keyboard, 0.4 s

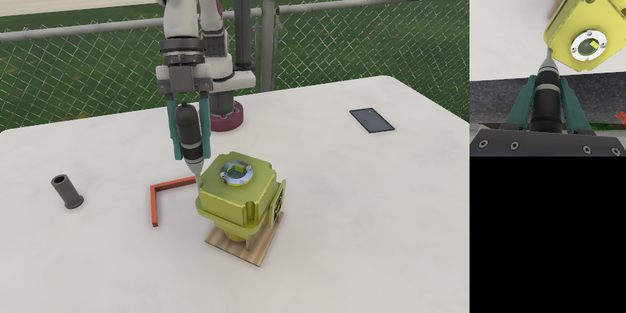R -81 281 341, 1 90 -43, 100 -1 1, 36. Camera 561, -2 65 76, 100 4 0

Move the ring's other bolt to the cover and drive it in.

> a3 s1 x36
